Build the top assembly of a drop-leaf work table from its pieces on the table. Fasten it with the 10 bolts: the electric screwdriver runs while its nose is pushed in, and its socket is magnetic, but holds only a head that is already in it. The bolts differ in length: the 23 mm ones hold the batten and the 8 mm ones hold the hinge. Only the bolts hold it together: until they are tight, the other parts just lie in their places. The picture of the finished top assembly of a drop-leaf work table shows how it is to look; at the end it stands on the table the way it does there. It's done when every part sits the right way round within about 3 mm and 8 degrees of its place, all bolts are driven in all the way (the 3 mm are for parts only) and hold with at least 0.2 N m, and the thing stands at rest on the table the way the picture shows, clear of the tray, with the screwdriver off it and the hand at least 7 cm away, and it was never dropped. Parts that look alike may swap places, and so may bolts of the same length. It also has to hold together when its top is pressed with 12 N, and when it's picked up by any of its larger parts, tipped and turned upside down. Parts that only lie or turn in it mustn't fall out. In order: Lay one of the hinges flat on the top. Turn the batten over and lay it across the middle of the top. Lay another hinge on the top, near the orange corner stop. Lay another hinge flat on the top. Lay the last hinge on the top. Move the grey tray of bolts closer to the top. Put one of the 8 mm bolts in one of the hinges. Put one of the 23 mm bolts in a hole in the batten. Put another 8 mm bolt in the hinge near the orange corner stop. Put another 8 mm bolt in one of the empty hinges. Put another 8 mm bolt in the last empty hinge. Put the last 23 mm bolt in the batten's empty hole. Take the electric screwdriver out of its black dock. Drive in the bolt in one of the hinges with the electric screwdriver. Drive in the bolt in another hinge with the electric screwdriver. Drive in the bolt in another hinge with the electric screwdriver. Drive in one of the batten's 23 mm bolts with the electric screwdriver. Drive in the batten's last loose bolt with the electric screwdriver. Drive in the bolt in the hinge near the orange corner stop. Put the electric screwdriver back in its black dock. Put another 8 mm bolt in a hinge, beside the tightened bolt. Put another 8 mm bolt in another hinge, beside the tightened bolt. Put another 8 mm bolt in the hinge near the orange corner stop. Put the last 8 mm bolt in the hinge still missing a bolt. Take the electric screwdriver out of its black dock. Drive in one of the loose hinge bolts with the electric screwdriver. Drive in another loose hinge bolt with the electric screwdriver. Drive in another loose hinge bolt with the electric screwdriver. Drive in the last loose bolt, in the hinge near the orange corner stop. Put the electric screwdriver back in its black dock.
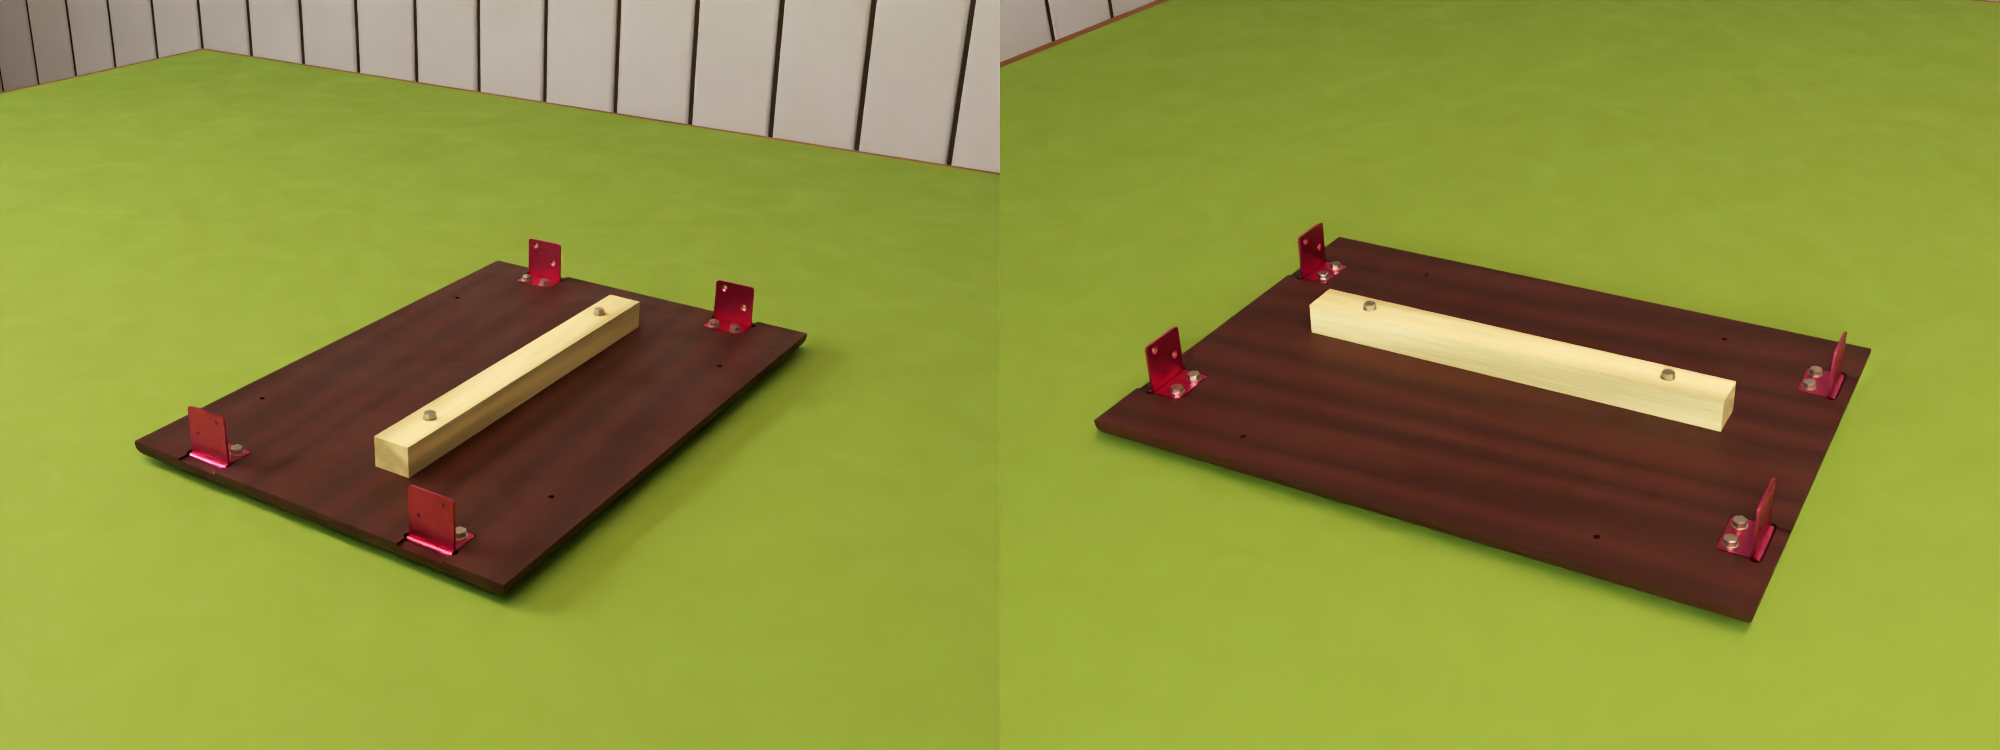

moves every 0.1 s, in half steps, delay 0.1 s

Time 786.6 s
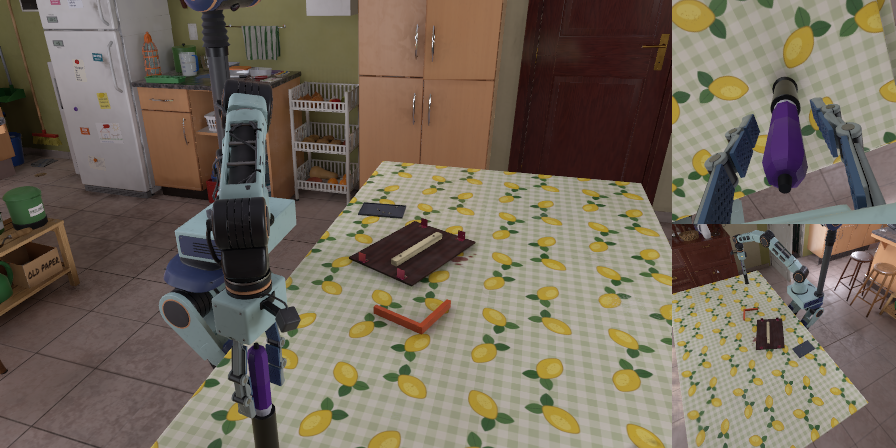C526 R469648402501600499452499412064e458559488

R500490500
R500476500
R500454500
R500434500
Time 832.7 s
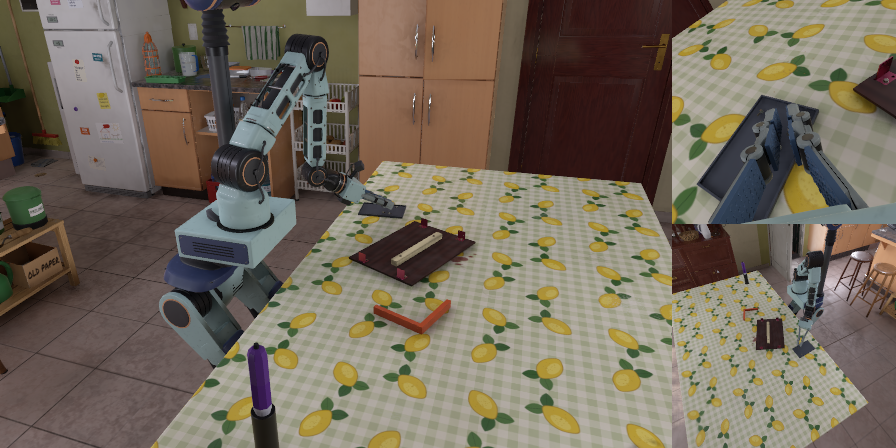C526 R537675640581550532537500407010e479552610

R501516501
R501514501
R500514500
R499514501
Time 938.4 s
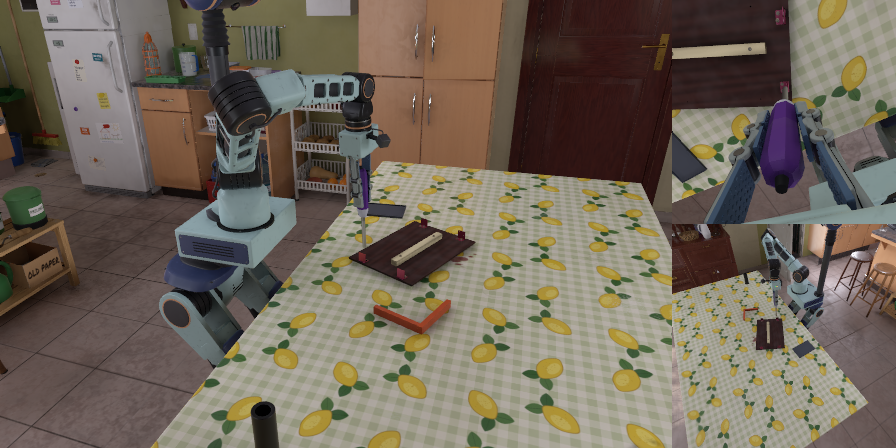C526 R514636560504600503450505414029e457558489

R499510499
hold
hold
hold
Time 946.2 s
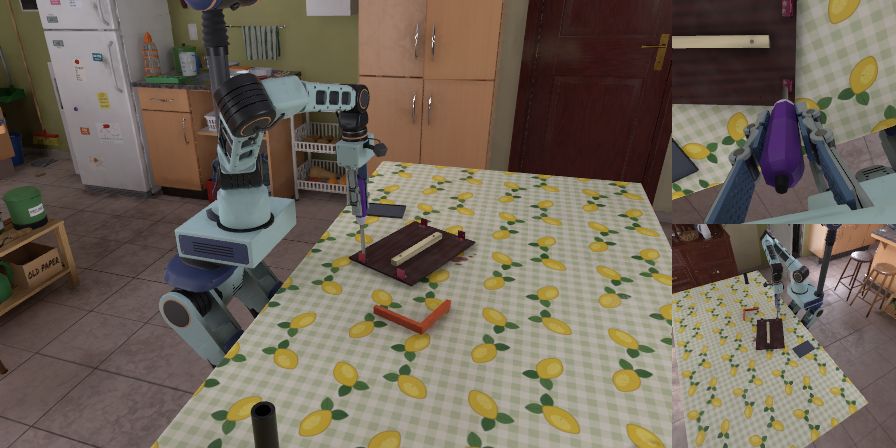C526 R513642562508600503452507412029e457558488

hold
hold
hold
hold
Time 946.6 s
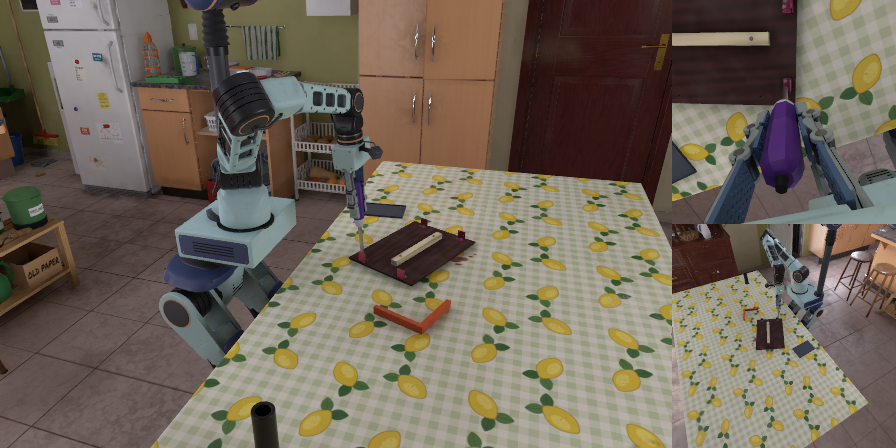C526 R511644563509600503452507412029e457558488

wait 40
R497500500
R497502500
R500504500
hold
R500502500
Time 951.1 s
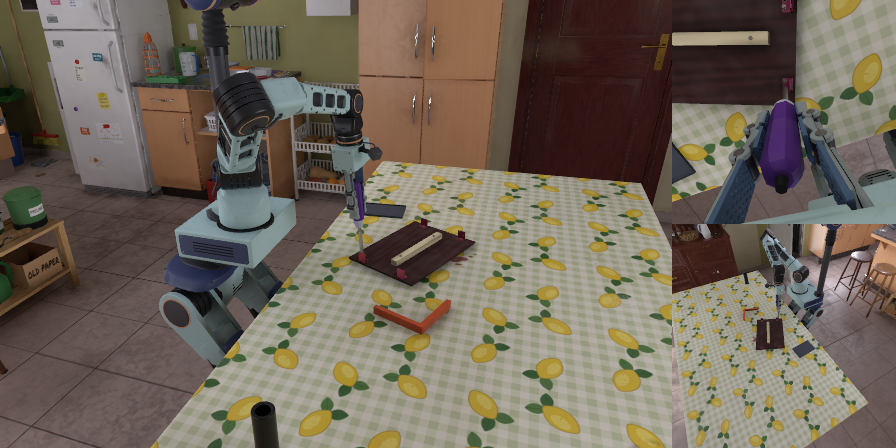C526 R511644563509600503452507412029e457558488

hold
hold
hold
hold
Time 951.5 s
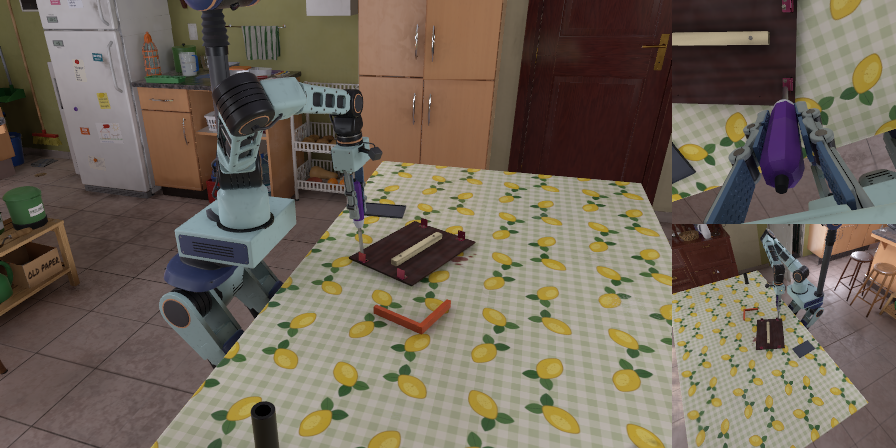C526 R511645563509600503452507412029e457558488

hold
Re508512494
hold
R501504499
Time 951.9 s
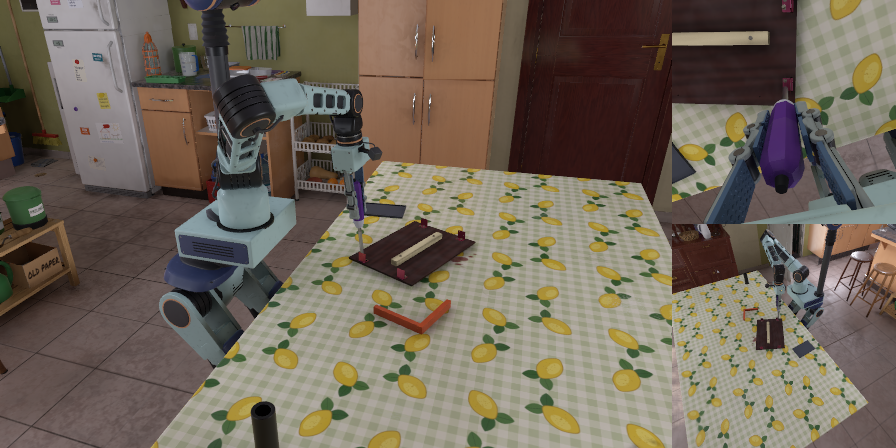C526 R511645563510599503452507412029e458559488

hold
R500508500
R501510501
R501510501
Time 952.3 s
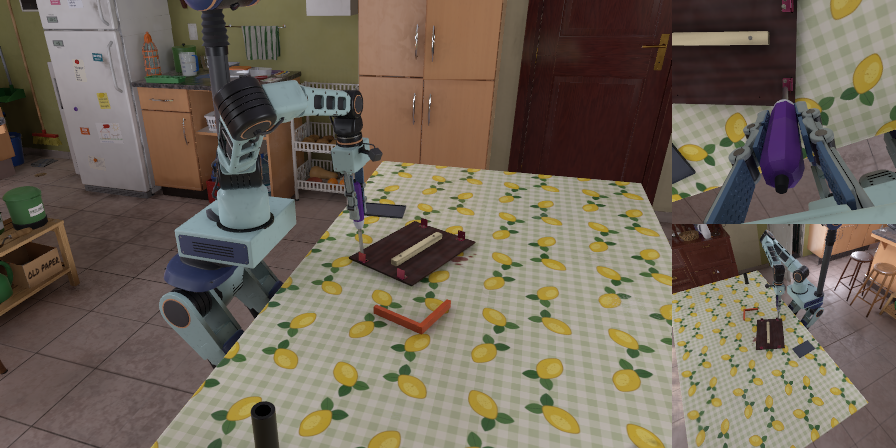C526 R511645563510599503452507412029e458560487

hold
R501506499
hold
hold
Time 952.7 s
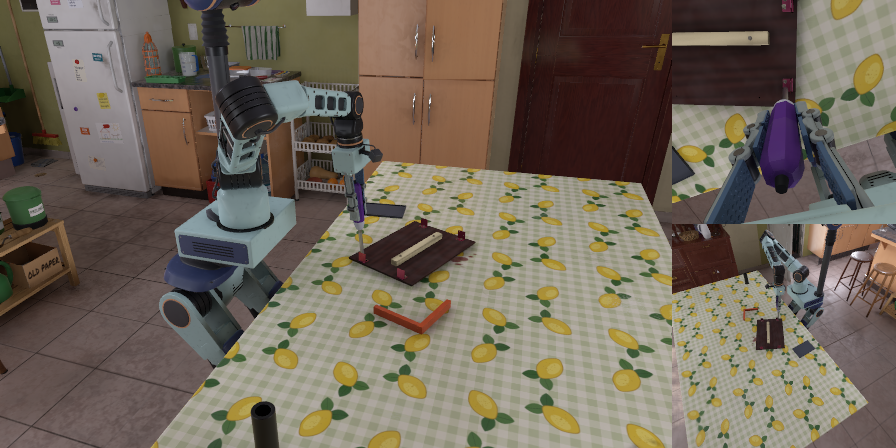C526 R511646563509600503453507412029e459560488

R500508500
hold
hold
hold
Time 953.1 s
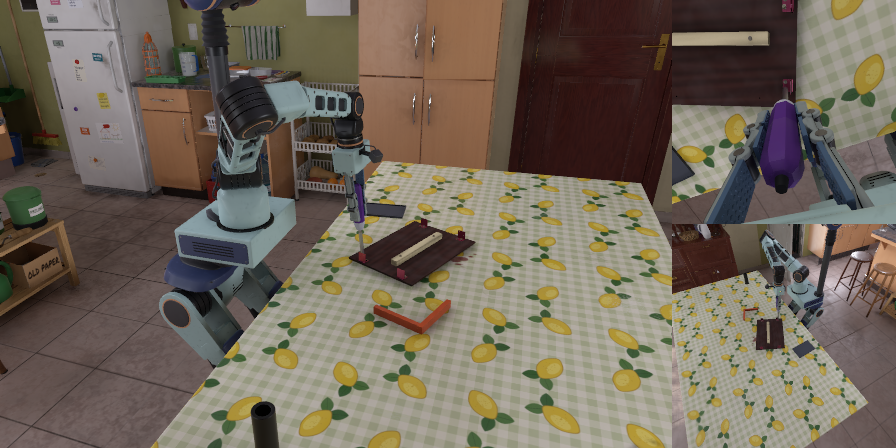C526 R511646563509600503452507412029e459560488

R501506501
R501508501
hold
hold
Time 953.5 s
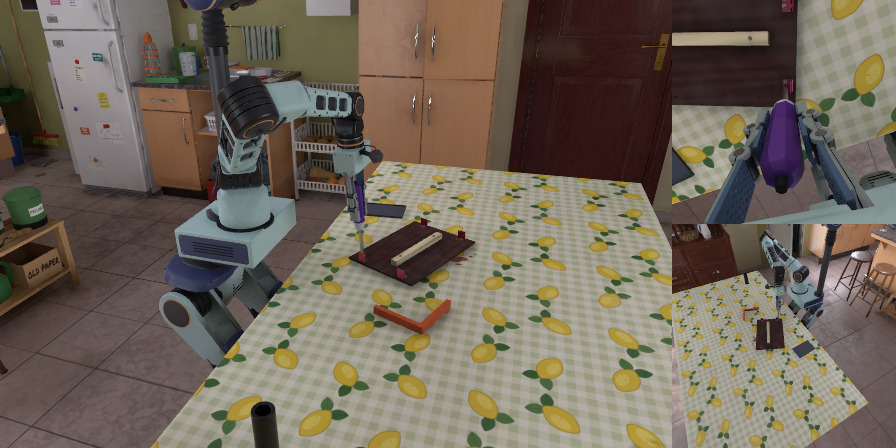C526 R512646563509600503452507412029e459560488

hold
R501508499
hold
hold
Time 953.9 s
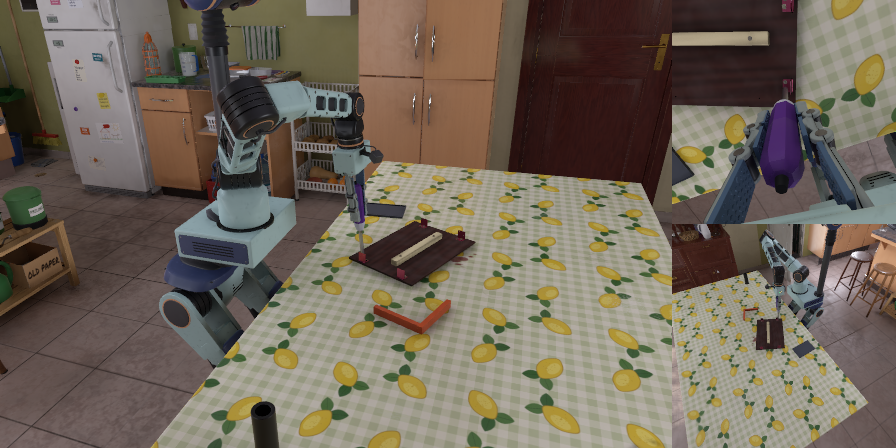C526 R512646563509600503453507412029e459560488

hold
hold
hold
R500508500
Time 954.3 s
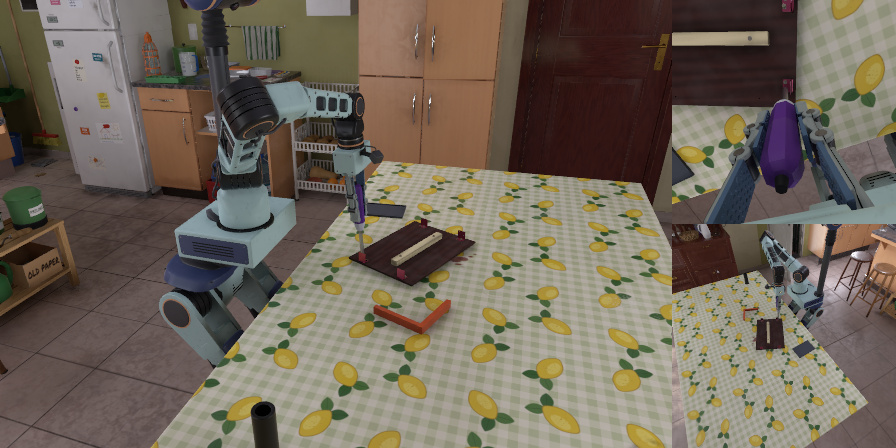C526 R512647563509600503452507412029e459560488

hold
hold
hold
hold
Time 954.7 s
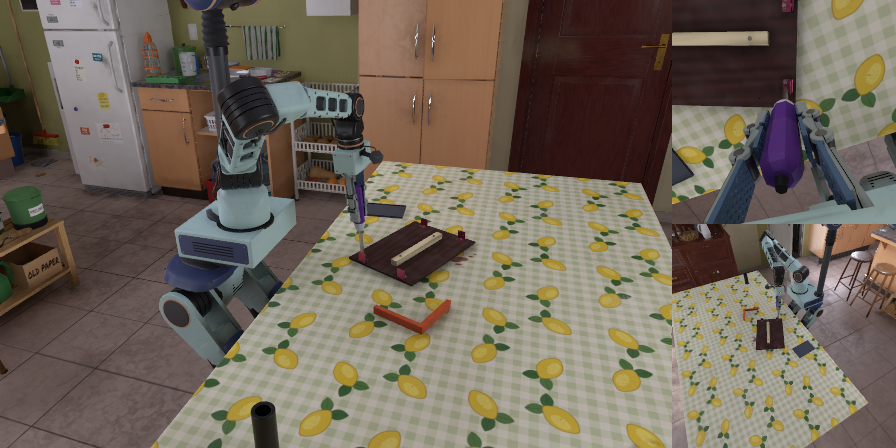C526 R512647563509600503452507412029e459560488

hold
hold
hold
hold
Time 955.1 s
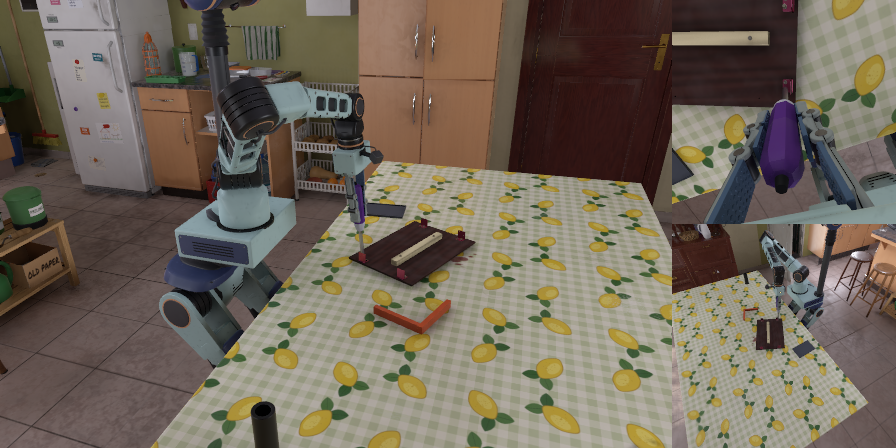C526 R512647563509600503453507412029e459560488

hold
hold
hold
hold
hold
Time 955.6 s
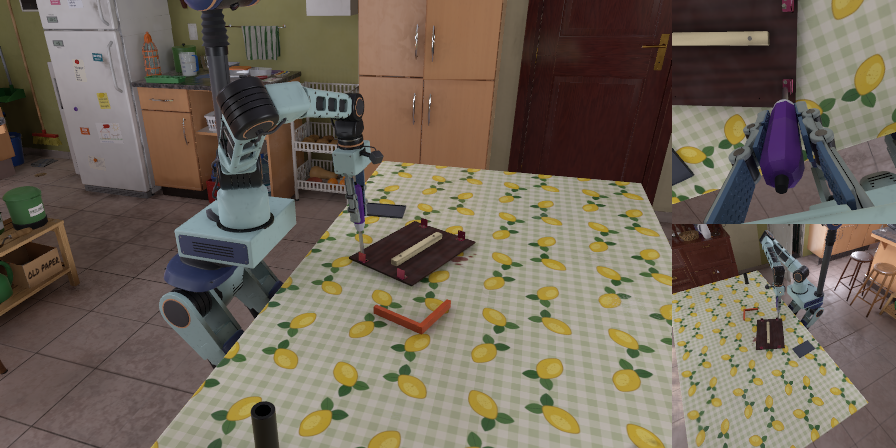C526 R512647563509600503452507412029e459560488

hold
hold
hold
hold
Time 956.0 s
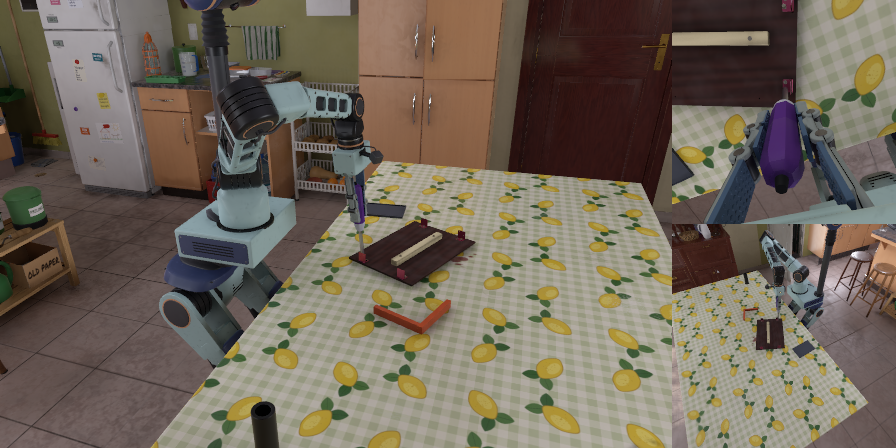C526 R512647563509600503452507412029e459560488

hold
hold
hold
hold
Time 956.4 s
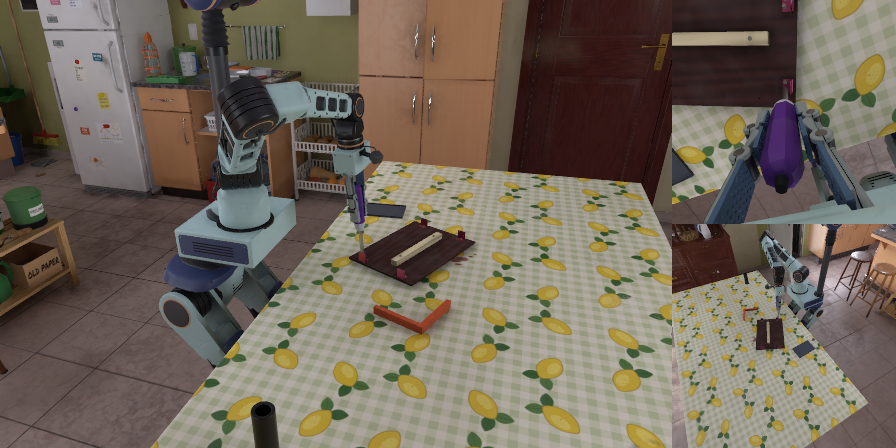C526 R512647563509600503452507412029e459560488

hold
hold
hold
hold
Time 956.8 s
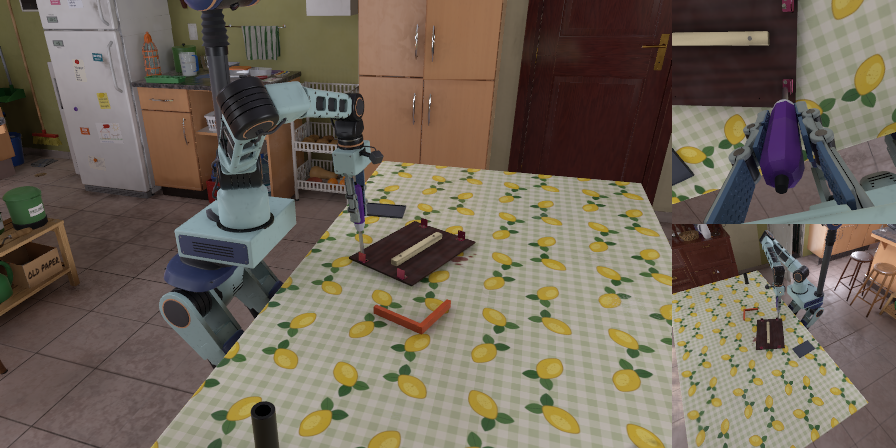C526 R512647563509600503452507412029e459560488

hold
hold
R500504500
R500498500
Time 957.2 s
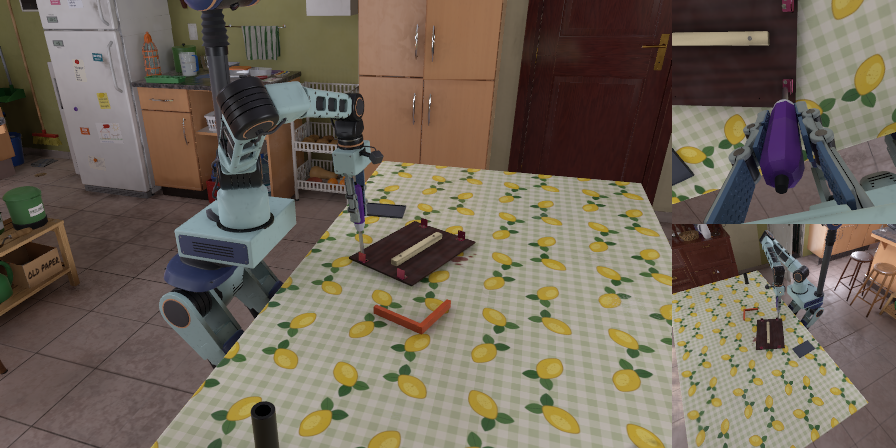C526 R512647563509600503452507412029e459560488

R507496501499500504500
R520498505496500513500
R532500510492500520500
R540500512490500526500
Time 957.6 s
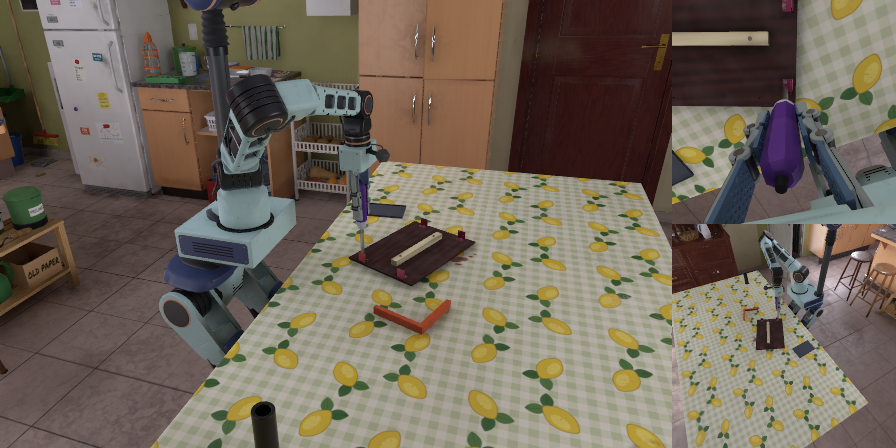C526 R514646563502600501452502412029e463559490

R544502514490500529500
R547502513490500532500
R546504515490500529500
R542506514490500526500
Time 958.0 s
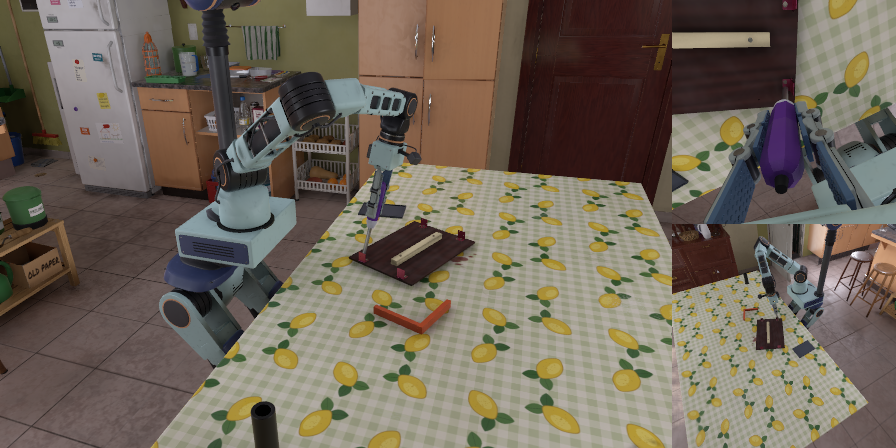C526 R524646566476597493454482413029e485560502

R533504511492500520500
R519500506496500513500
R509496502497500506500
R504496501
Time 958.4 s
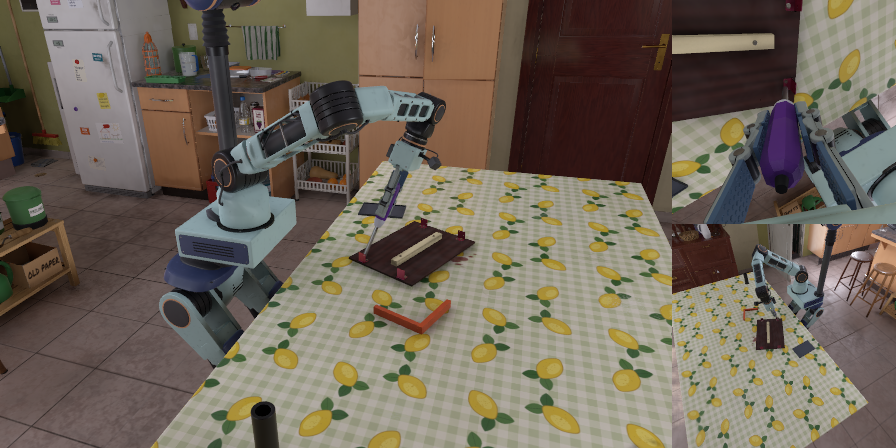C526 R530647568462592489458472414029e499566511

hold
hold
hold
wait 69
R500490500
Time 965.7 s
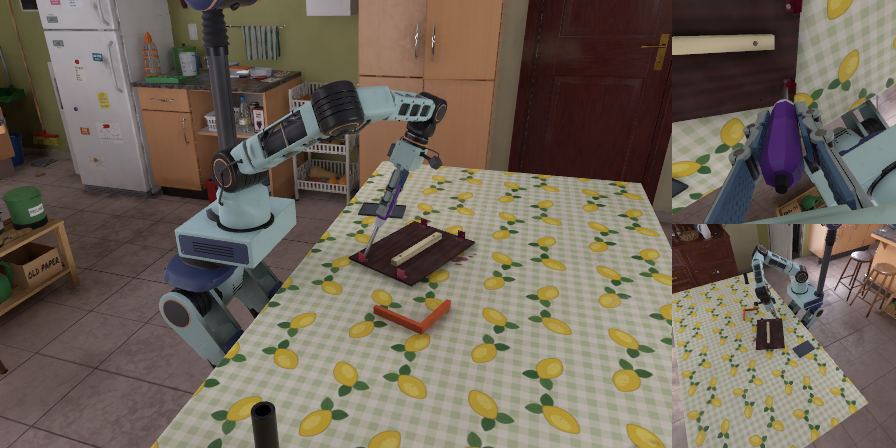C526 R530647568462592488458471414029e500566512

R501480501
R512468514501500499500
R525460529501500496500
R540460548501500490500
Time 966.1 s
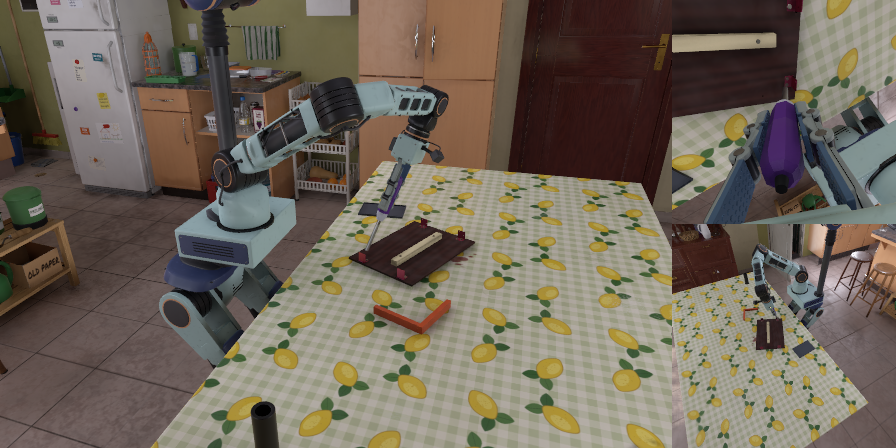C526 R531643569462592489457472414029e500565513

R555466564504500484500
R563474574506498481500
R563480577505498480500
R564484581505500477500
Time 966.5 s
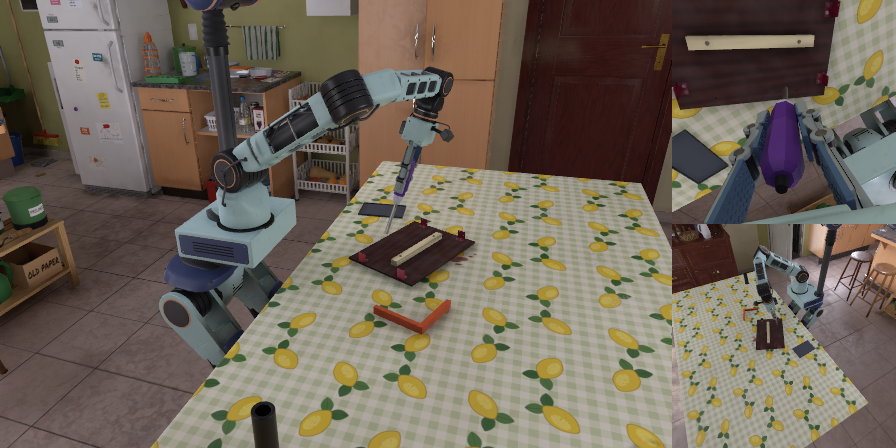C526 R544636584473596491455480413029e505563523

R562488581506500476500
R563496579507500477500
R564502578505500480500
R557514568504500484500
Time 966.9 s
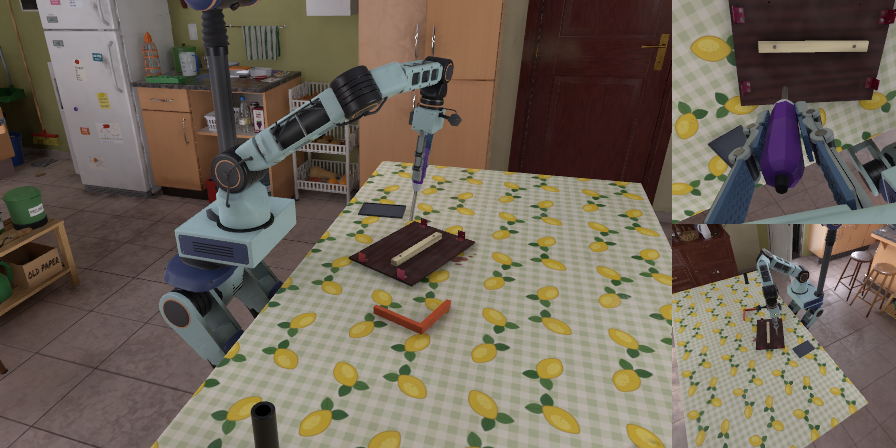C526 R558634601489599495453490412029e510564535

R543524550502500489500
R525526526
R509524508503500497500
R500514500
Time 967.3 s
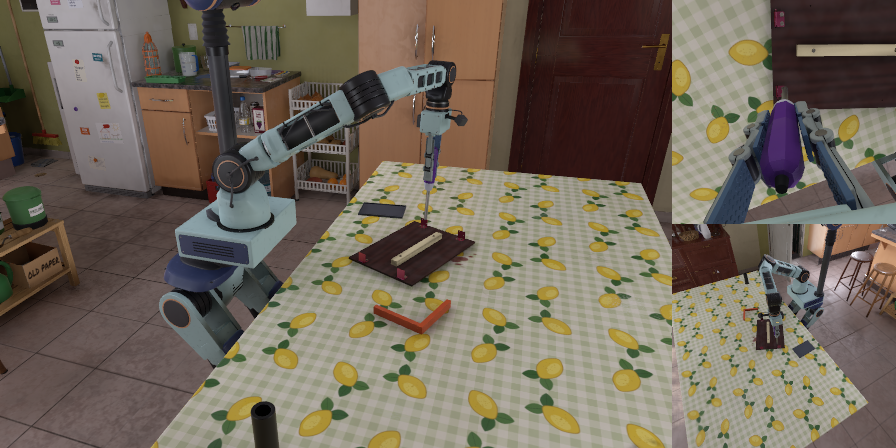C526 R566638611495600495453493412029e515568545

hold
hold
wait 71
R499498499
R494504497503500497500
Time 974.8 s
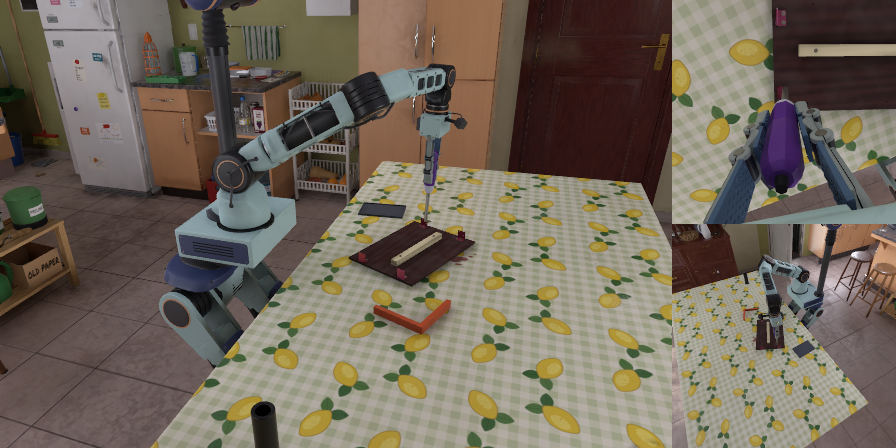C526 R566640611495600496453495412029e515568544

R489510498505500494500
R487512496507500493500
R489512498505500494500
R491508498503500497500
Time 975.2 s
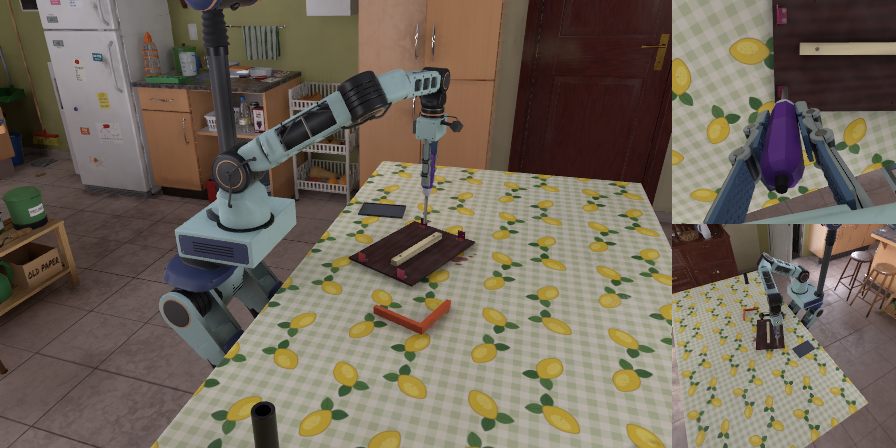C526 R564642610500600499452499412029e513567539

hold
hold
hold
hold
hold
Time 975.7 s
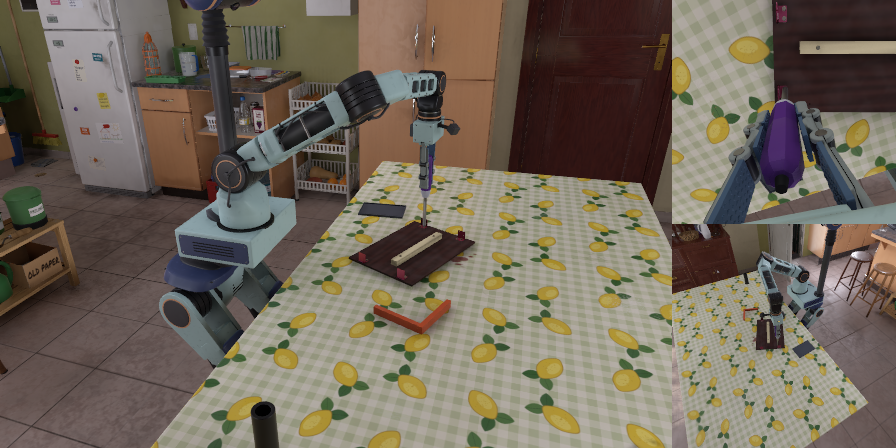C526 R563644610501600501452501412029e513566538

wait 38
R499500501
R500502503
R500504503
R500502500
R500502500
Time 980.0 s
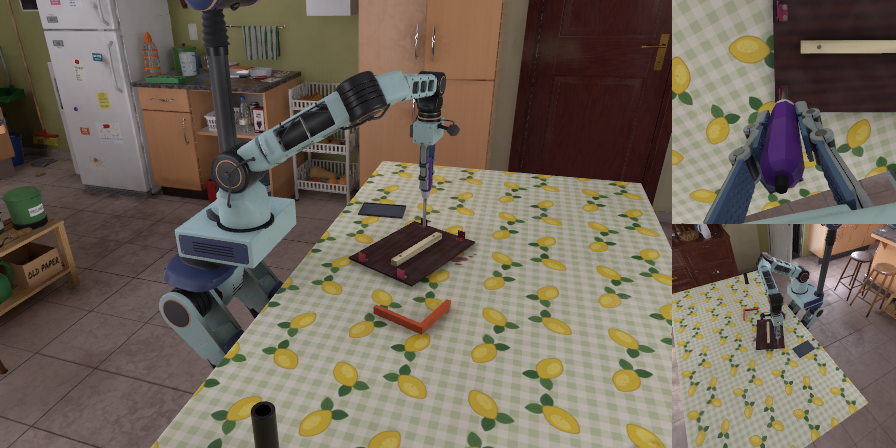C526 R563644610501600500452501412029e513567538

hold
R500502500
hold
hold
hold
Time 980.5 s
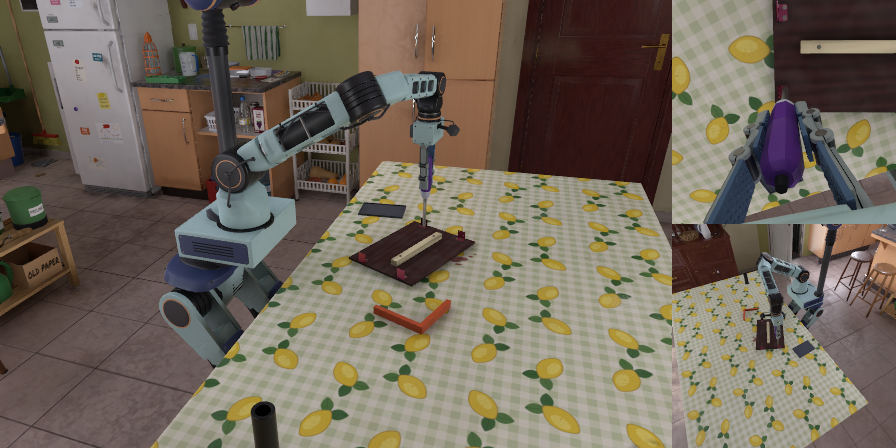C526 R563644610501600501452501412029e513567538

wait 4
R500506500
R500510500
R500512500
R500512500
hold
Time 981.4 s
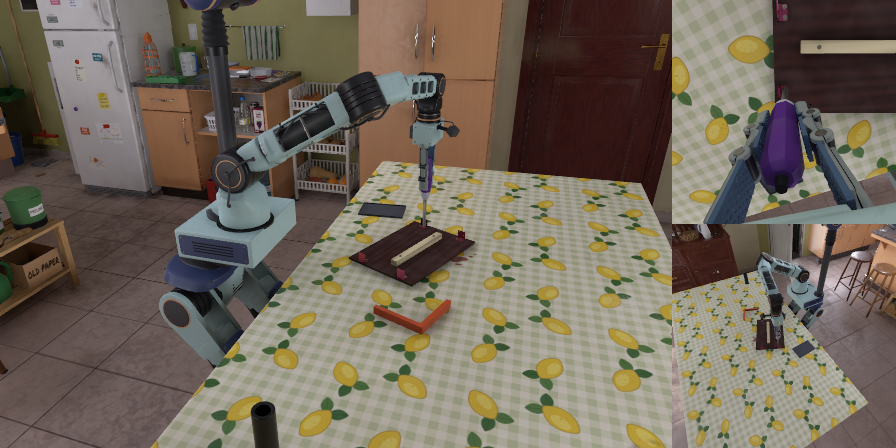C526 R563645610501600501452501412029e513567538

R503510500
hold
hold
R500508500
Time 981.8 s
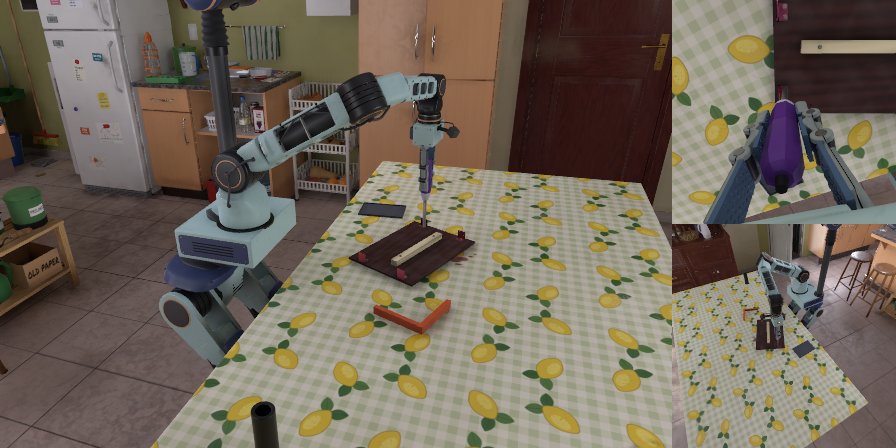C526 R563646610501600501452501412029e513567538

hold
R500510500
hold
hold
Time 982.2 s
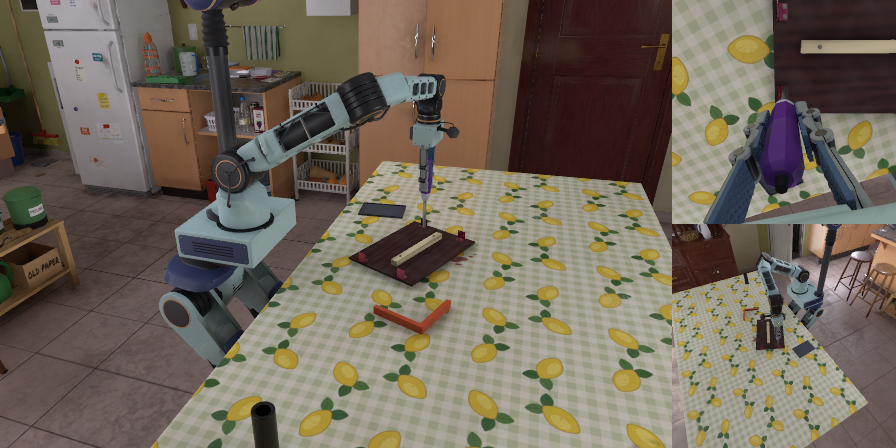C526 R563646610501600501452501412029e513567538

hold
hold
R501510499
hold
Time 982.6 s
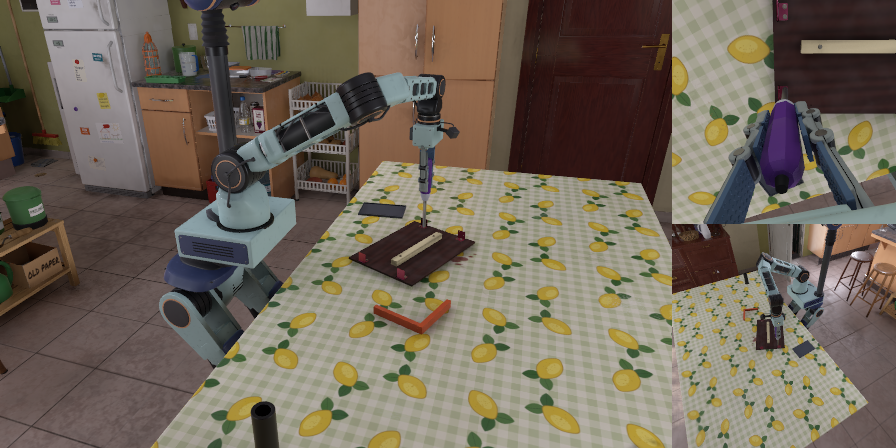C526 R563646610501600501452501412029e513567538

hold
hold
hold
R500510500
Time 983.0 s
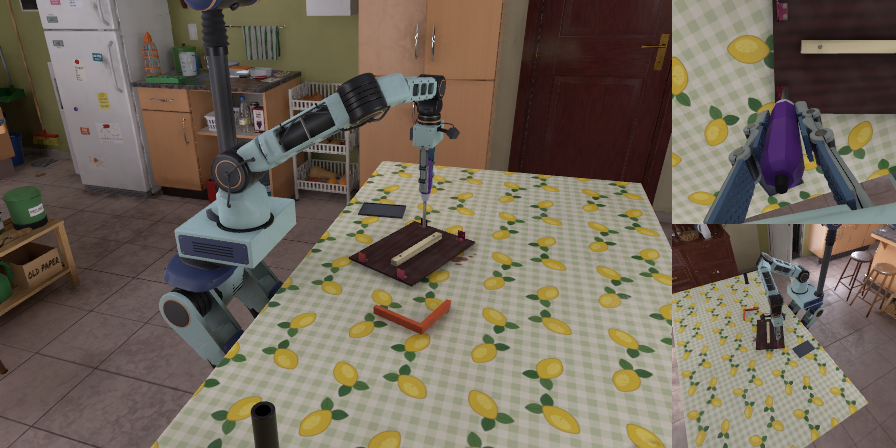C526 R563646610501600501452501412029e513568538

hold
hold
hold
hold
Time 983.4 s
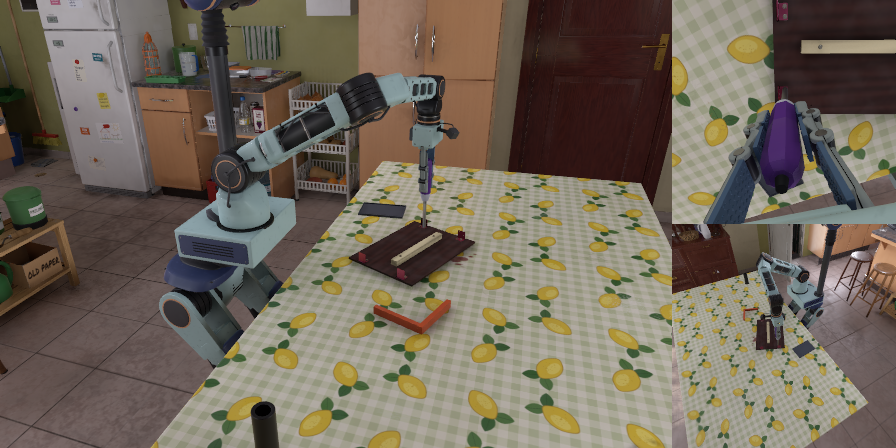C526 R563647610501600501452501412029e513568538

hold
hold
hold
hold
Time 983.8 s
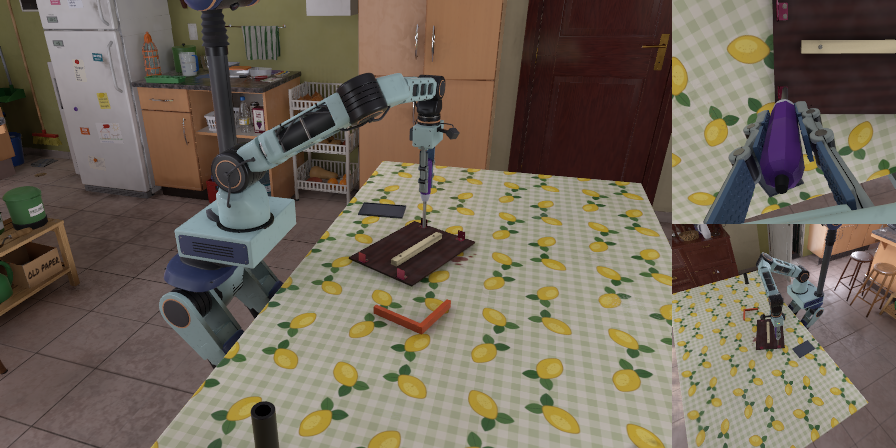C526 R563647610501600501452501412029e513568538

hold
hold
hold
hold
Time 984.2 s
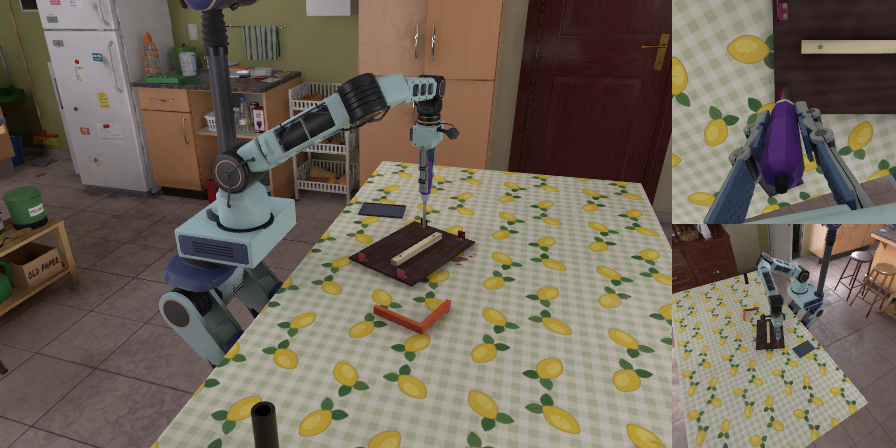C526 R563647610501600501452501412029e513568538

Re489480509
hold
R501508501
hold
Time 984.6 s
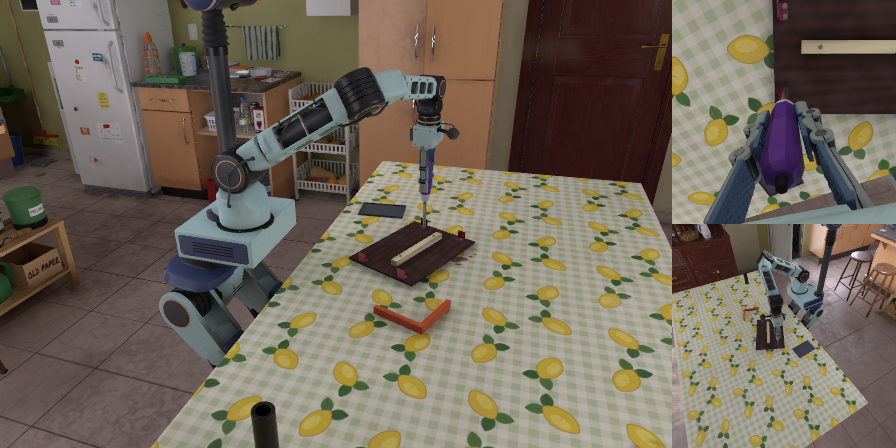C526 R563647610501600501452501412029e512565539

hold
hold
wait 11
R500506500
R500500500
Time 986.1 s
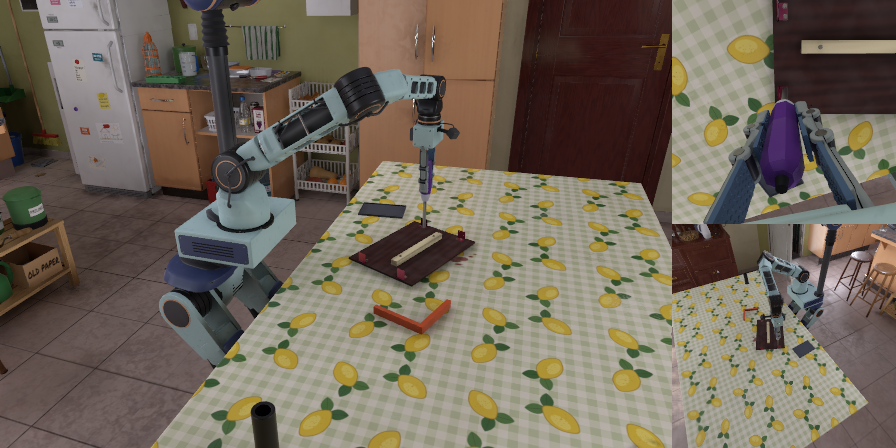C526 R563647610501600500452501412029e512565540

R498498496504500498500
R493500490508500494500
R484502482514500488500
R479502475518500484500
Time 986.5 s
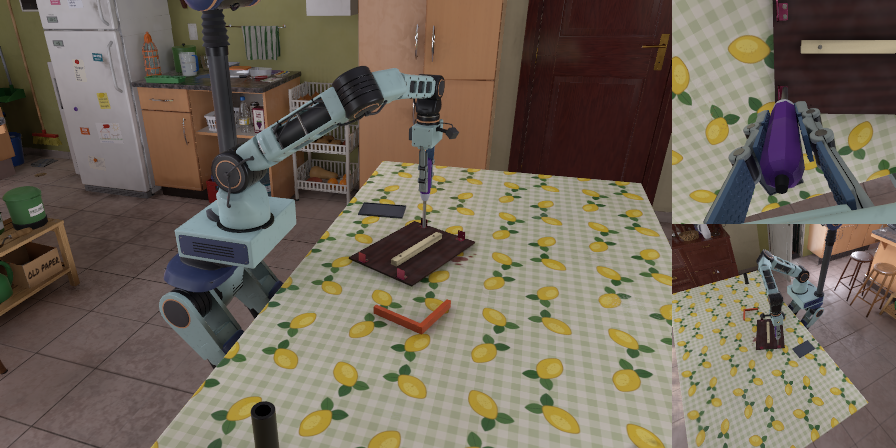C526 R563646609503600503453504412029e510564536

R476504473521500484500
R478504471521502484500
R476506473519500482500
R478508474519500482500
